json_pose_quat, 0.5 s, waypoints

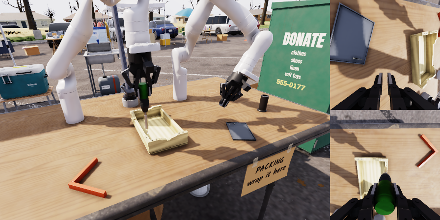R 498 -52 257, -4 2 -100, 0 -100 -2, 32. L 461 354 117, -4 -51 -86, -20 -84 51, 11. Camera 1073 -218 460, -83 35 -43, 41 91 -4
{"right": {"position": [0.498, -0.052, 0.257], "rotation": [0.010, -1.000, 0.000, 0.021], "gripper": 0.032}, "left": {"position": [0.461, 0.354, 0.117], "rotation": [0.265, 0.959, -0.101, 0.007], "gripper": 0.011}}

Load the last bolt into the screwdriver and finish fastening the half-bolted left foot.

{"right": {"position": [0.498, -0.054, 0.248], "rotation": [0.008, -1.000, 0.000, 0.021], "gripper": 0.000}, "left": {"position": [0.477, 0.365, 0.098], "rotation": [0.173, 0.976, 0.129, -0.040]}}
